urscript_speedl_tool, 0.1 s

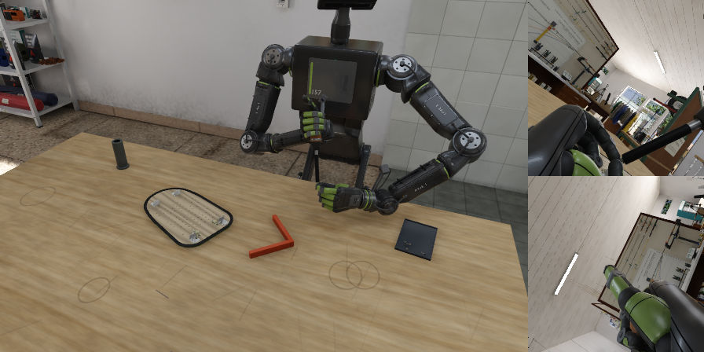R 170 399 934, 36 -49 -79, -93 -21 -29, 0, tips 66 95 80, 22 32 66, 5 29 60, -11 27 59, -29 44 73. L 153 607 904, -88 -4 47, 43 34 84, 0, tips 18 -40 106, 19 -53 107, 6 -43 67, -10 -41 60, -22 -40 55. Base. Camera 728, 0 54 84, 100 0 0

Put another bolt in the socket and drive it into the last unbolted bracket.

speedl(in_tool([-0.004, 0.003, 0.002, 0.00, 0.00, 0.00]), a=5) # right
rq_move(255) # right
set_thumb([0.000, 0.000, 0.000]) # right
set_index([0.000, 0.000, 0.000]) # right
set_middle([0.000, 0.000, 0.000]) # right
set_ring([0.000, 0.000, 0.000]) # right
set_little([0.000, 0.000, 0.000]) # right
speedl(in_tool([0.000, 0.000, 0.000, -0.66, 0.01, -0.18]), a=5) # left
rq_move(255) # left
set_thumb([0.000, 0.000, 0.000]) # left
set_index([0.000, 0.000, 0.000]) # left
set_middle([0.000, 0.000, 0.000]) # left
set_ring([0.000, 0.000, 0.000]) # left
set_little([0.000, 0.000, 0.000]) # left
set_base([0.000, 0.000, 0.00])
